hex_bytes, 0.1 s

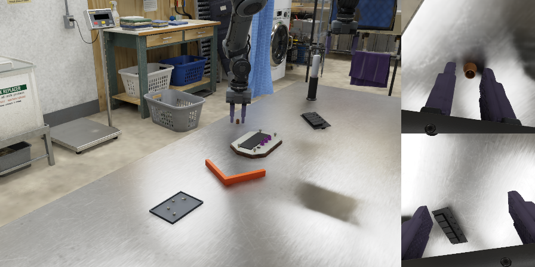R 592 261 1529, 0 100 0, 99 0 -15, 94. L 148 492 1321, 0 100 0, 99 0 -12, 32. Base. Camera 513, 0 39 92, 100 0 0

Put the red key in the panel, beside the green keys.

8008008008008008000007FC7FC7FE800800800FFF800800800
